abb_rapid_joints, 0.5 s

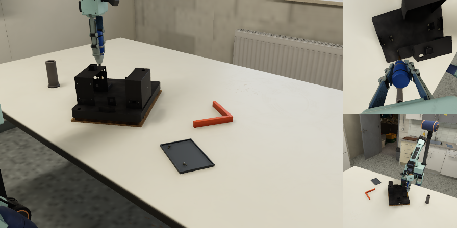R joints -32 35 -28 92 18 58 56, 546 111 180, 0 0 -100, -84 -54 0, 36. Torso joints 327. Base. Camera -203 -953 514, 66 62 -42, 69 -73 0
MoveAbsJ [-31.9,34.7,-27.6,92.3,18.2,57.6,55.8], vmax, fine, tool0;
g_MoveTo 35.7;
Set_torso [327.2];
Set_base [0.0,0.0,0.0];

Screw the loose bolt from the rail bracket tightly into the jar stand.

MoveAbsJ [-31.8,35.0,-27.5,92.5,18.4,57.2,55.7], vmax, fine, tool0;
g_MoveTo 1.1;
Set_base [0.0,-0.2,0.0];
